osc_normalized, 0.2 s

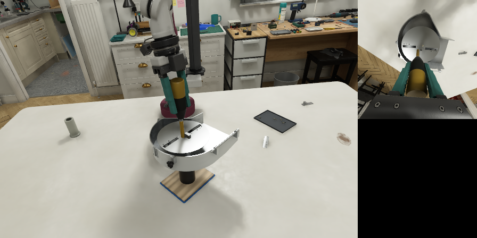R 466 30 302, 16 14 -98, -64 77 0, 36. Camera 993 50 613, -83 -4 -56, 1 100 -9

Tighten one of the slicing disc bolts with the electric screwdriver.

[0.000, 0.000, -0.007, 0.000, 0.000, 0.000, 1.00]
